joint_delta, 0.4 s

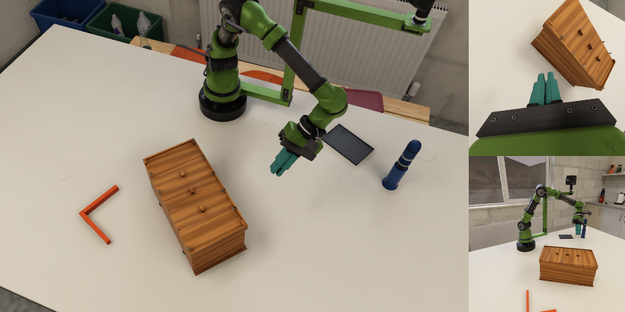R joints -34 25 32 94 -79 97 -145, 332 286 207, 47 -38 -80, 16 -85 50, 6. Camera 871 370 1014, -54 -20 -82, -36 93 1

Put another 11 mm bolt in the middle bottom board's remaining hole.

R551500440522420423664494
